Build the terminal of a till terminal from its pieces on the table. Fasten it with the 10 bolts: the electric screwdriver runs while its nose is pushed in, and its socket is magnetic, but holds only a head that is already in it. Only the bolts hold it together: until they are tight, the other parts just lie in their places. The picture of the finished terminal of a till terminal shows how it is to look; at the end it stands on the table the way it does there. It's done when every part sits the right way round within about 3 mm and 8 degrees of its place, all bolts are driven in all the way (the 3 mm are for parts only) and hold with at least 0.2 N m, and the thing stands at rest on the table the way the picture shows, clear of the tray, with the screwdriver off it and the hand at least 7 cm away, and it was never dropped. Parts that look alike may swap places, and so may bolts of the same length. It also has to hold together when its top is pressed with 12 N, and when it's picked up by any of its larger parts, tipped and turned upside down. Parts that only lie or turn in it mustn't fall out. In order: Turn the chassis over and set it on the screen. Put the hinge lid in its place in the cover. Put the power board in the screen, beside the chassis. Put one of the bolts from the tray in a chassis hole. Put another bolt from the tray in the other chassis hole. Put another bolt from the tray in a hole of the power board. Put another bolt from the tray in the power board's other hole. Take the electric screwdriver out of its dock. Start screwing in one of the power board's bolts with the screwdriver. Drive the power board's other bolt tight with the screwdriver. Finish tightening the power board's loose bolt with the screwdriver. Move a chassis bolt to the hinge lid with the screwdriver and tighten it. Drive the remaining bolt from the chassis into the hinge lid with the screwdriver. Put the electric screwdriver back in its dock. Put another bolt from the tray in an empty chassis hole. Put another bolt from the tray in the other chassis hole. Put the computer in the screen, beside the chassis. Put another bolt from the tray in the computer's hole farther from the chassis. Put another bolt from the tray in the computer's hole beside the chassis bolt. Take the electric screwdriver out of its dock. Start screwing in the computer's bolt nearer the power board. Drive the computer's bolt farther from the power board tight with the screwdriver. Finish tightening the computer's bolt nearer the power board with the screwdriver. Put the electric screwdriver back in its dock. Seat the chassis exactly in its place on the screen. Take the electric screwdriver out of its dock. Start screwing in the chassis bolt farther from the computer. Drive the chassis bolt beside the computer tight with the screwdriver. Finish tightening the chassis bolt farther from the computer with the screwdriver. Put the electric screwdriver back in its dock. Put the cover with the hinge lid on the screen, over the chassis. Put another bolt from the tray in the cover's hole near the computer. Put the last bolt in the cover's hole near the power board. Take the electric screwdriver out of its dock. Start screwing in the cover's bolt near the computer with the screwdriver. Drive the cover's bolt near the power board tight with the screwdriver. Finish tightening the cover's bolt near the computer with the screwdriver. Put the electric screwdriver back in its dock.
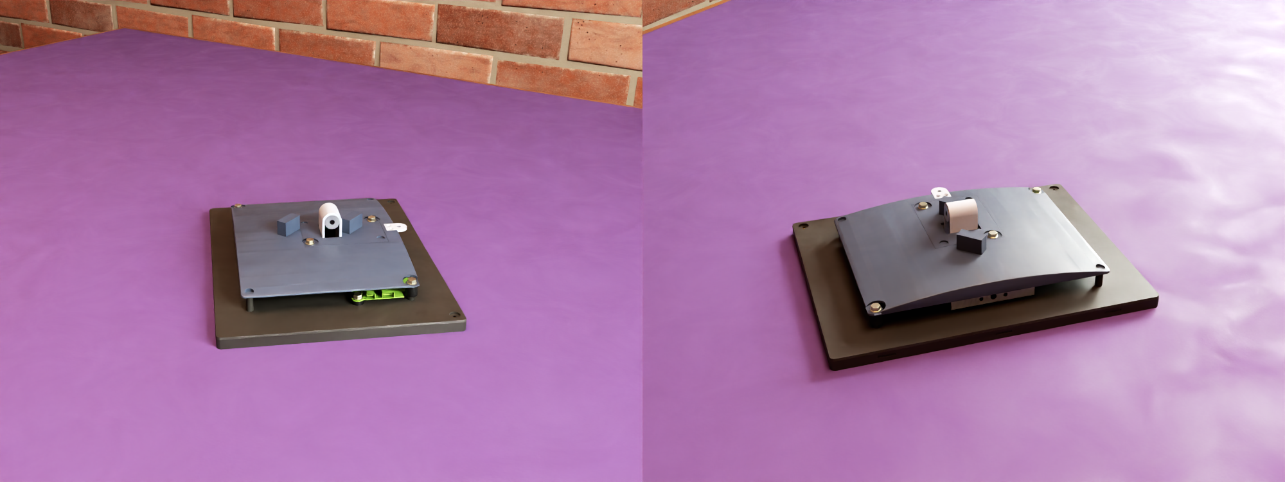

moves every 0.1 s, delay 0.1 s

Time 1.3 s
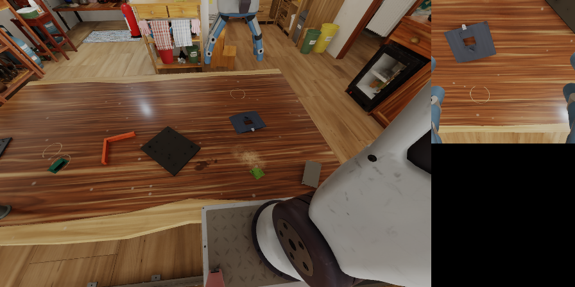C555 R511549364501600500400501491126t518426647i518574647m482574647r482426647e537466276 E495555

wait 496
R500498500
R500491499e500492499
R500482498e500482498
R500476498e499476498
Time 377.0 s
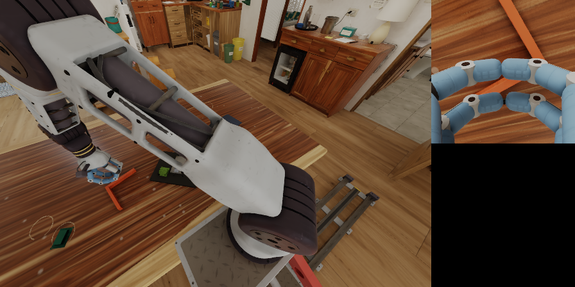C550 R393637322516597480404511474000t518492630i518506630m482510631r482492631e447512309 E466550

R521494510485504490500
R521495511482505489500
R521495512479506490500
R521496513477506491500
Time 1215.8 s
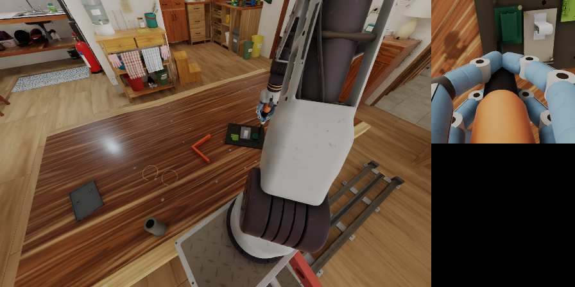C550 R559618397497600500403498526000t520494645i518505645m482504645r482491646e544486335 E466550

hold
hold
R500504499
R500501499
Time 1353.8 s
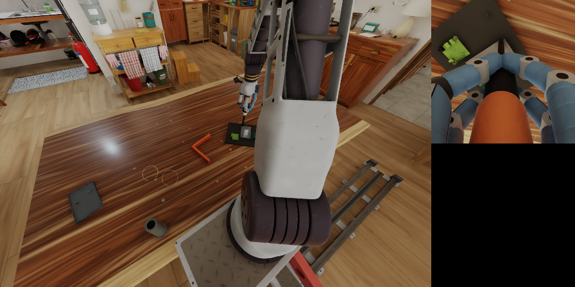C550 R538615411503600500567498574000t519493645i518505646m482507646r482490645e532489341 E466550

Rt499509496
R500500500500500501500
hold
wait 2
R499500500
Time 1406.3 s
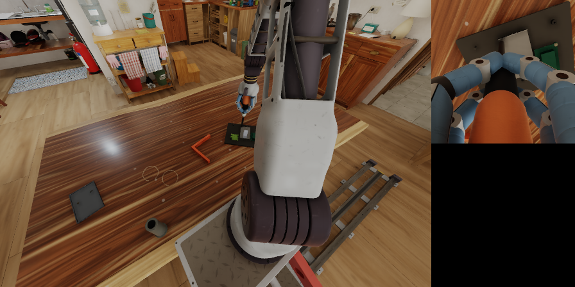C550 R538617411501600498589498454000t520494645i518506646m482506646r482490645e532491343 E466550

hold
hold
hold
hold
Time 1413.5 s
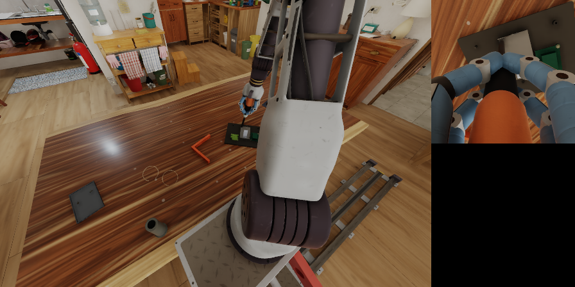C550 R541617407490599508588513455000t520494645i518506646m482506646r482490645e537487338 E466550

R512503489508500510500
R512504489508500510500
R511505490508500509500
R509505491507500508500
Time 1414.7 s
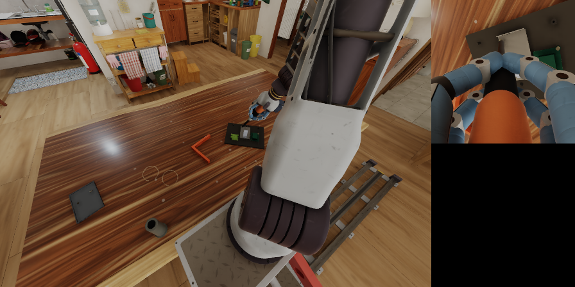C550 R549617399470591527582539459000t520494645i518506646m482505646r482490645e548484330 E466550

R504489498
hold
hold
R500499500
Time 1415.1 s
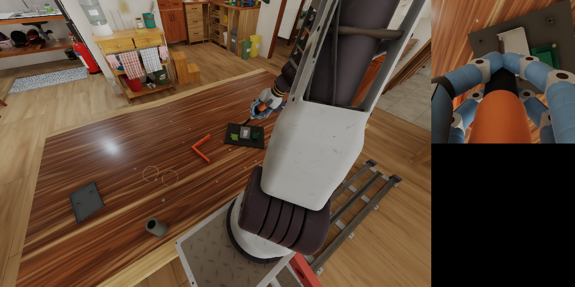C550 R550614399470591527582539459000t520494645i518506646m482505646r482490645e548482328 E466550

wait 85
R500497500
R500493500
R501486498500499500500
R503480493499498500500
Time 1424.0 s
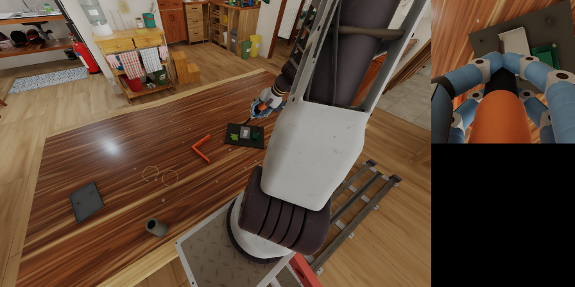C550 R550613399470591527582539459000t520494645i518506646m482505646r482490645e548482327 E466550

R505478490497496501500
R509482491493492501500
R511489494489488500500
R509494498484485498500
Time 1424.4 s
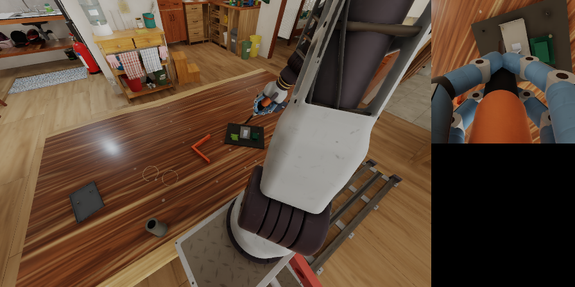C550 R553605395467593518586537464000t520494645i518506646m482505646r482490645e548480323 E466550

R505499500481485496500
R502506499482488494500
R501512496487492494500
R500519496493496496500
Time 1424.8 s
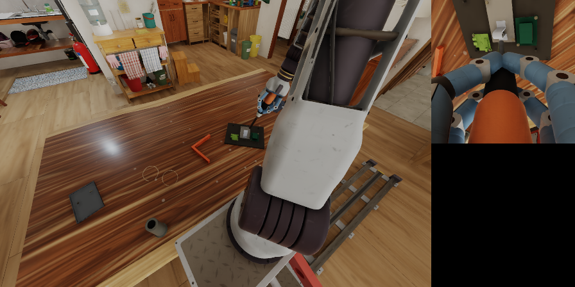C550 R555606393472595489593524473000t520494645i518505646m482505646r482491645e548486333 E466550

R500521497497498498500
R500517498
R500510499
R500504499
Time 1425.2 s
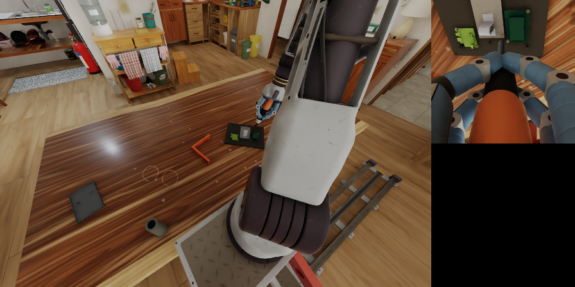C550 R555613392475596484595521475000t520494645i518505646m482505646r482491645e549489337 E466550

hold
R500499500
hold
hold
hold
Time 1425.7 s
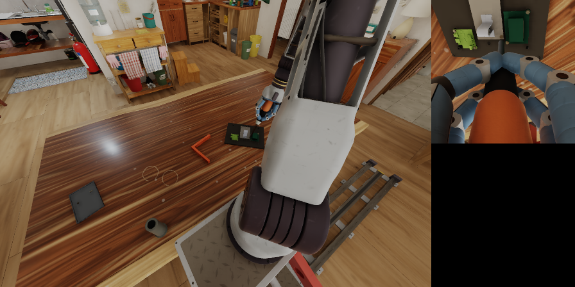C550 R555614392475596485595521475000t520494645i518505646m482505646r482491645e549489337 E466550

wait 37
R499499499501500499500
R497499498502500498500
R496498497504500497500
R495498497506501496500
R495499496506501496500
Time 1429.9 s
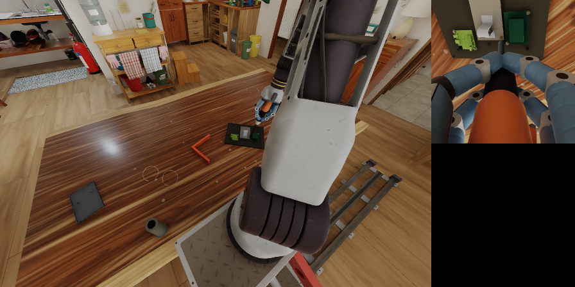C550 R554614391478597489595519475000t520494645i518505646m482505646r482491645e547486334 E466550

R495499496504500496500
R497499497502500497500
R498499499501500499500
hold
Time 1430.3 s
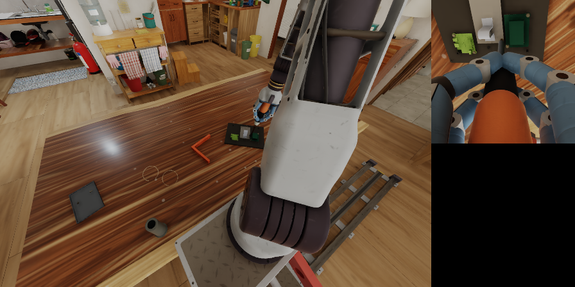C550 R552614390483598494596515476000t520494645i518505646m482505646r482491645e545484332 E466550

hold
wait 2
R500500501
R500501501
R500502500
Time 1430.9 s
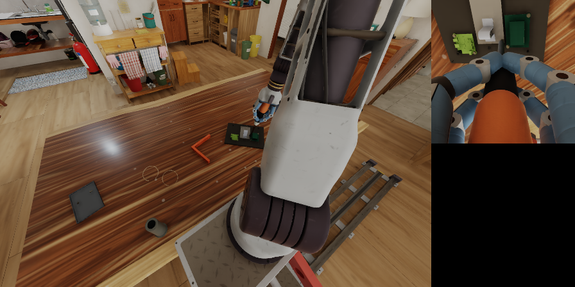C550 R552615390482598494596516476000t520494645i518505646m482505646r482491645e545484332 E466550

hold
hold
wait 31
R501499500
R501499501
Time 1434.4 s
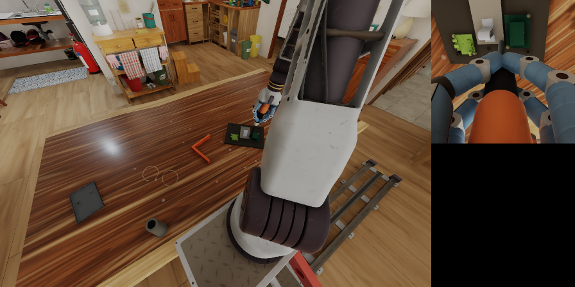C550 R552615390482598494596516476000t520494645i518505646m482505646r482491645e545484332 E466550

R501499501
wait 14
R500500500
R500501500
R500502500
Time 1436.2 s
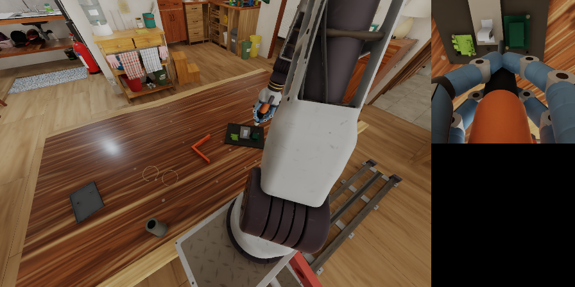C550 R552615390482598494596516476000t520494645i518505646m482505646r482491645e545485333 E466550

hold
hold
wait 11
R500498499
hold
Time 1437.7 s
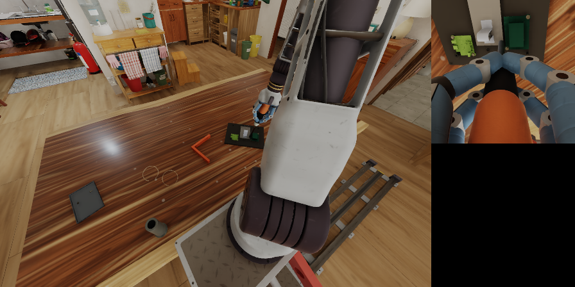C550 R552616390482598494596516476000t520494645i518505646m482505646r482491645e545485333 E466550

R500498499
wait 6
R500500500
hold
hold
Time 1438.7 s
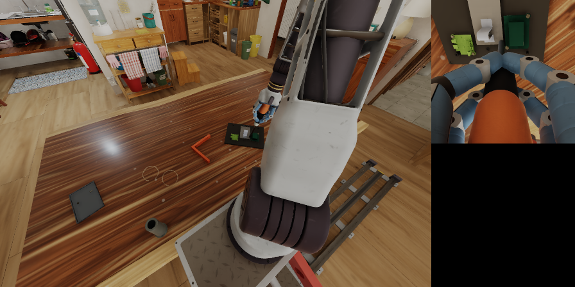C550 R552616390482598494596516476000t520494645i518505646m482505646r482491645e545485333 E466550

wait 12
R499498500
hold
R500498500
hold
hold
hold
hold
hold
R500500500
hold
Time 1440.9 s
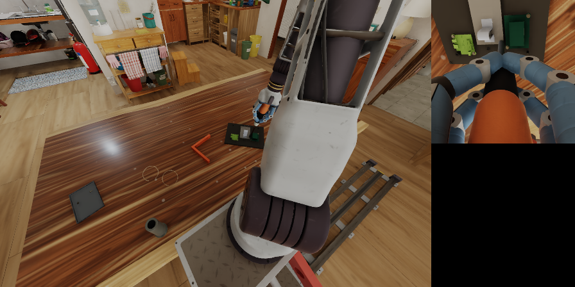C550 R552615390482598494596516476000t520494645i518505646m482505646r482491645e545485333 E466550

hold
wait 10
R500500500
hold
R500499500
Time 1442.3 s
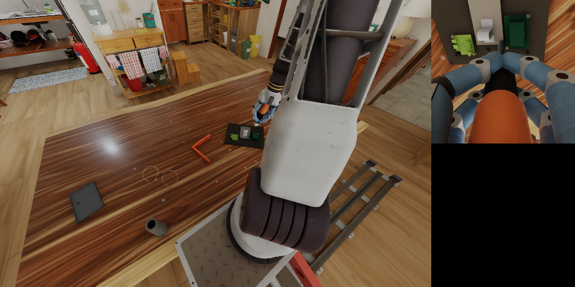C550 R552616390482598494596516476000t520494645i518505646m482505646r482491645e545485333 E466550

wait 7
R500501500
R500503500
R500503500
hold
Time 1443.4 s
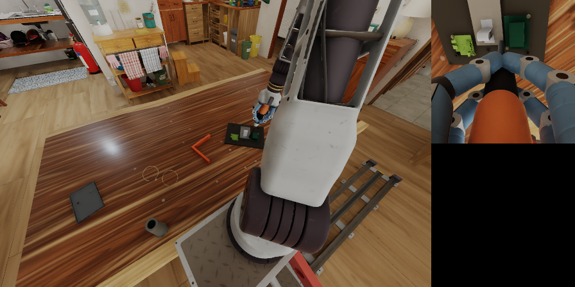C550 R552617390482598494596516476000t520494645i518505646m482505646r482491645e545485333 E466550

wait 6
R500500500
hold
Re502497503
hold
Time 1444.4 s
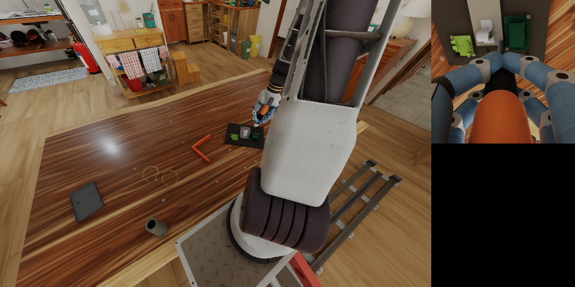C550 R552618390482598494596516476000t520494645i518505646m482505646r482491645e545486334 E466550

hold
hold
hold
hold
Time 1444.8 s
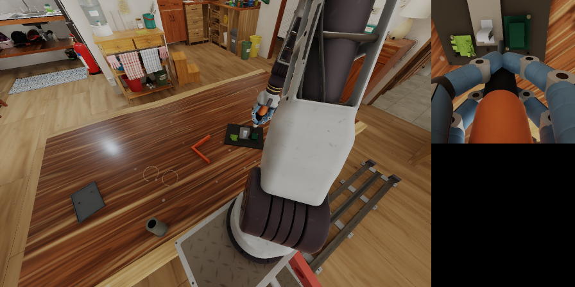C550 R552619391482598494596516476000t520494645i518505646m482505645r482490645e545486335 E466550

hold
hold
R500501500
R500503500
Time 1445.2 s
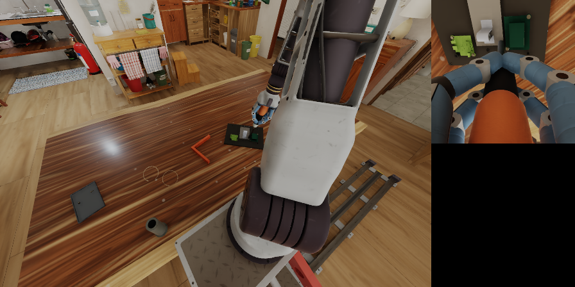C550 R552619391482598494596516476000t520494645i518505646m482505645r482490645e545486335 E466550

R500504500m500484492
R500504499
hold
hold
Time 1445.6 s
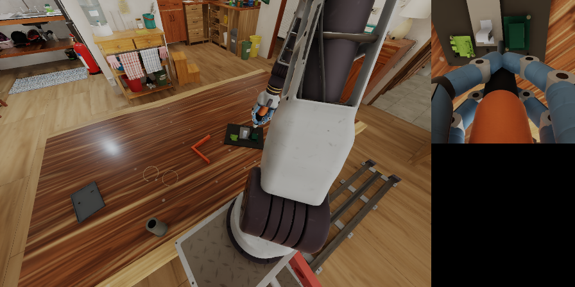C550 R552619391482598494596516476000t520494645i518505646m482505645r482490645e546487335 E466550

hold
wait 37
R500501500
R500499499
R499498499
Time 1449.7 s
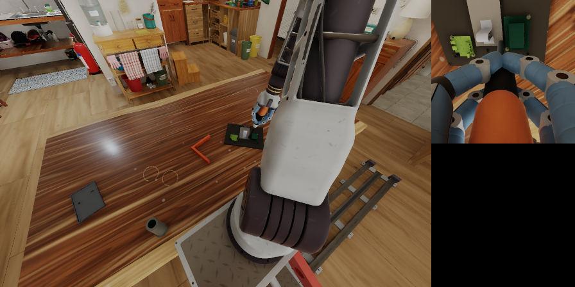C550 R552619391482598494596516476000t520494645i518505646m482505645r482490645e546486335 E466550

R499499500
hold
hold
hold
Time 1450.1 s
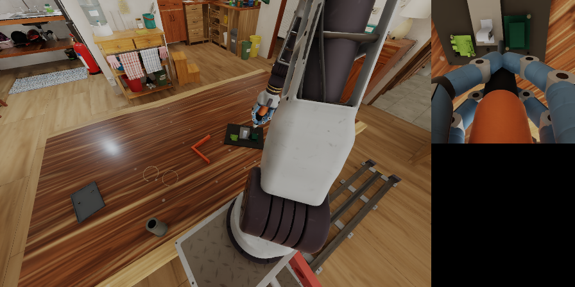C550 R552619391482598494596516476000t520494645i518505646m482505646r482490645e545486335 E466550

hold
hold
hold
hold
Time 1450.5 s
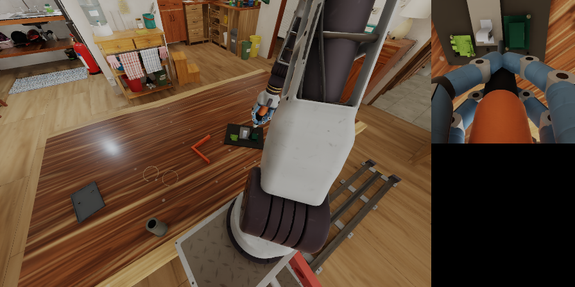C550 R552619391482598494596516476000t520494645i518505646m482505646r482490645e545486335 E466550

hold
hold
hold
hold
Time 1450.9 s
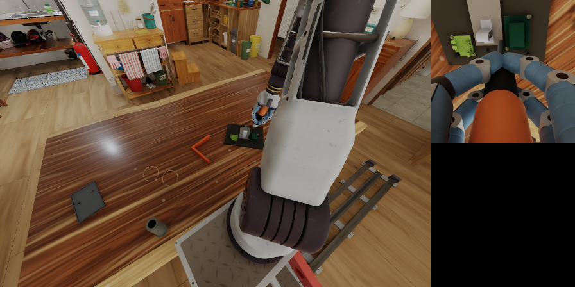C550 R552619391482598494596516476000t520494645i518505646m482505646r482490645e545486335 E466550

hold
hold
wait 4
R499499499501500499500
R498499499501500498500
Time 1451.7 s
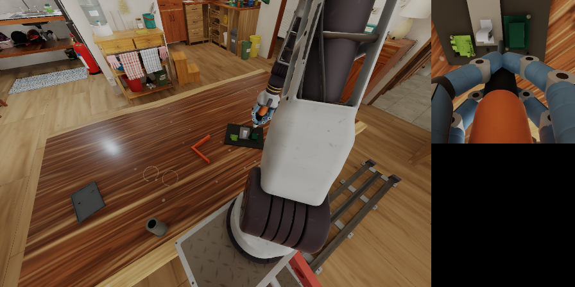C550 R552619391482598494596516476000t520494645i518505646m482505646r482490645e545486335 E466550

R495499498501500496500
R492499498501500494500
R490498497502500493500
R490499497502500493500
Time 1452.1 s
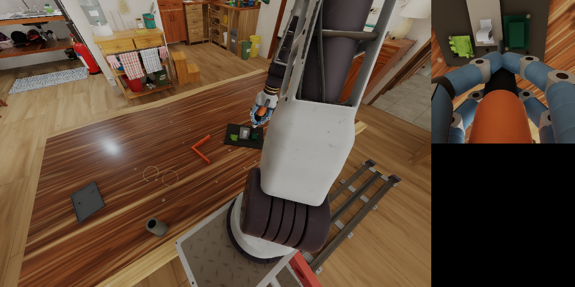C550 R549619390489599496597510476000t520494645i518505646m482505646r482490645e541484333 E466550

R490499497502500493500
R491499497502500493500
R493500498501500495500
R496500498501500497500
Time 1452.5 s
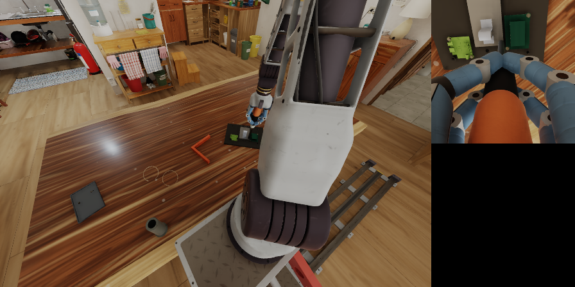C550 R546618389499600499597500476000t520494645i518505646m482505646r482490645e537482331 E466550

R498500499
hold
hold
hold
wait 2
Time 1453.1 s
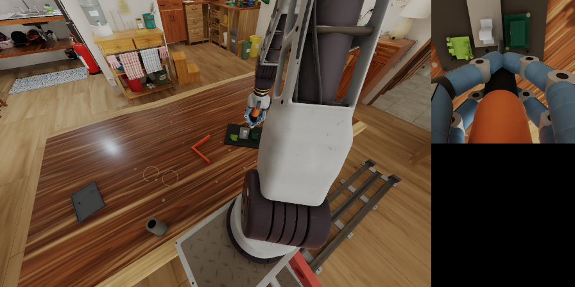C550 R545618389501600499597499476000t520494645i518505646m482505646r482490645e536482330 E466550

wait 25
R500502501
R500505501
R500505500
hold
Rr500516493
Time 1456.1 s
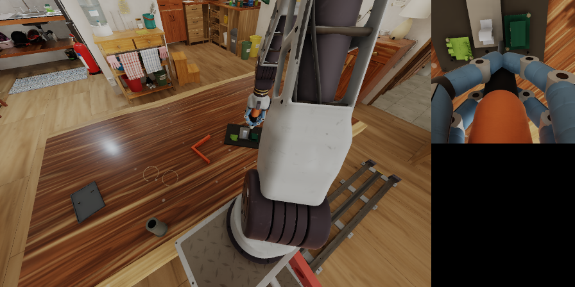C550 R545619389501600499597499476000t520494645i518505646m482505646r482491645e536483331 E466550

hold
hold
hold
hold
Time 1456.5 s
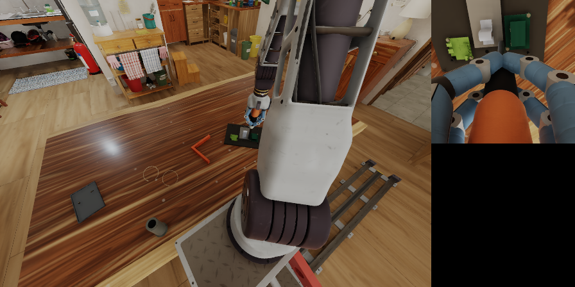C550 R545619389501600499597499476000t520494645i518505646m482505646r482491645e536482331 E466550

hold
hold
hold
hold
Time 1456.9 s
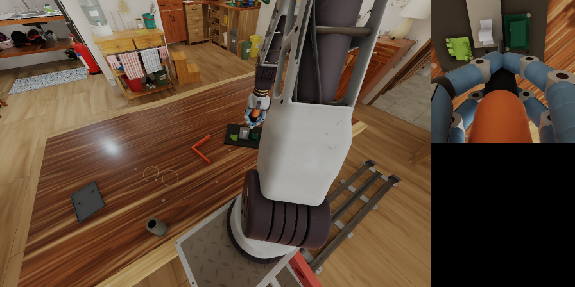C550 R545619389501600499597499476000t520494645i518505646m482505646r482491645e536482331 E466550

hold
hold
hold
hold
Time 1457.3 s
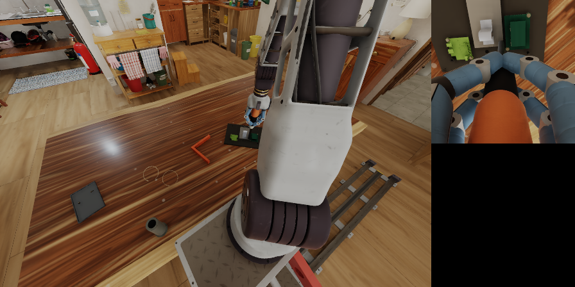C550 R545619389501600499597499476000t520494645i518505646m482505646r482491645e536482331 E466550

hold
hold
hold
hold
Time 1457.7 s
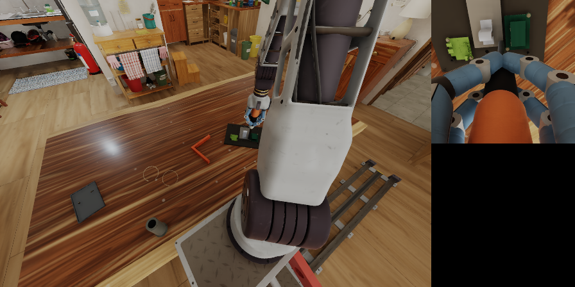C550 R545619389501600499597499476000t520494645i518505646m482505646r482491645e536482331 E466550

hold
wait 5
R500504500
R500507500
R500508500e499507502
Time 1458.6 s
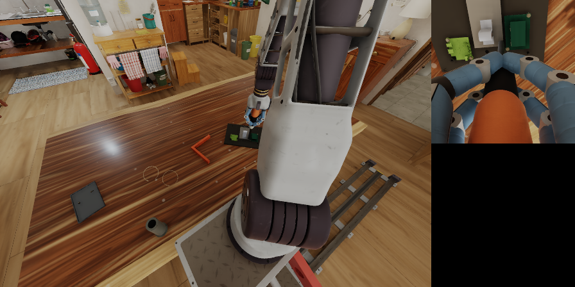C550 R545620389501600499597499476000t520494645i518505646m482505646r482491645e536483332 E466550

hold
hold
hold
hold
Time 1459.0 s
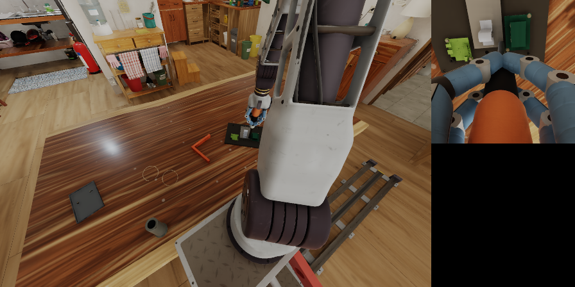C550 R546618388501600499597499476000t520494645i518505646m482505645r482491645e536482330 E466550

hold
hold
hold
hold
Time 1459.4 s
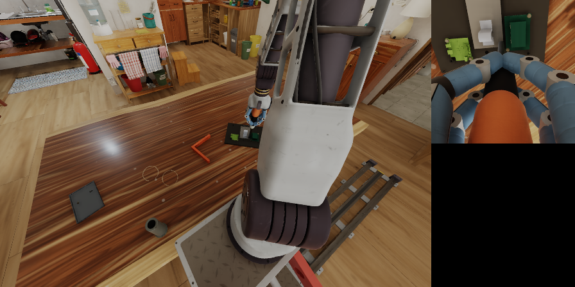C550 R546618388501600499597499476000t520494645i518505646m482505645r482491645e536482331 E466550

hold
hold
hold
hold
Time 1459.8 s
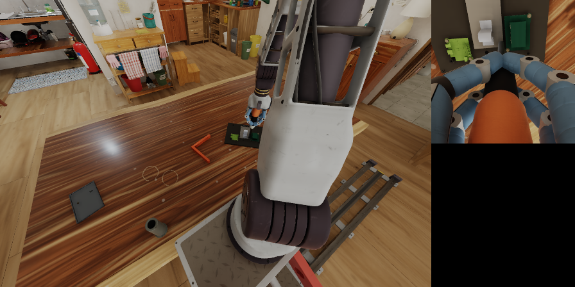C550 R546618388501600499597499477000t520493645i518505645m482505646r482492645e536482331 E466550

hold
hold
hold
hold
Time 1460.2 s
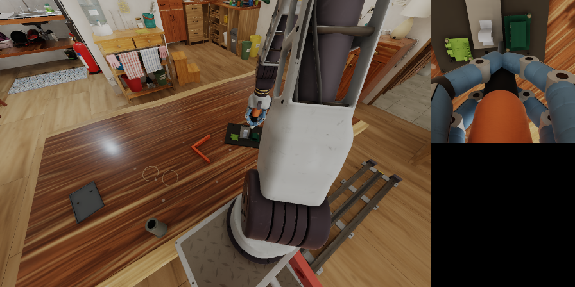C550 R546618388501600499597499477000t520494645i518505646m482505646r482491645e536482331 E466550

hold
hold
hold
hold
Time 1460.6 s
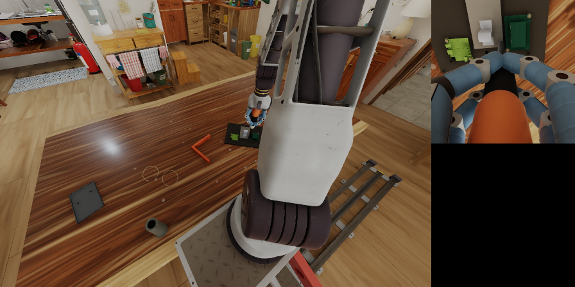C550 R546618388501600499597499476000t520494645i518505646m482505646r482491645e536482331 E466550

hold
hold
hold
hold
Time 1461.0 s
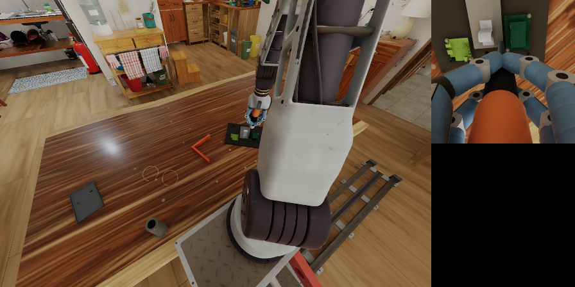C550 R546618388501600499597499476000t520494645i518505646m482505646r482491645e536482331 E466550

hold
R500502499
R500499499e501497502
R500497499
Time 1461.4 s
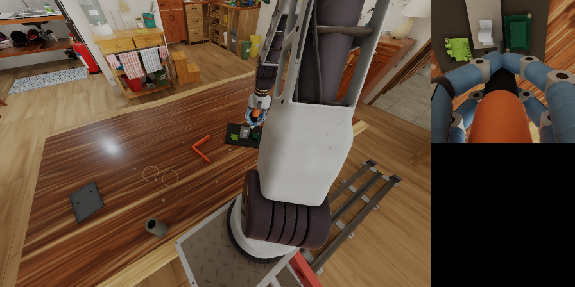C550 R546618388501600499597499476000t520494645i518505646m482505646r482491645e536482330 E466550

hold
R499501500
hold
hold
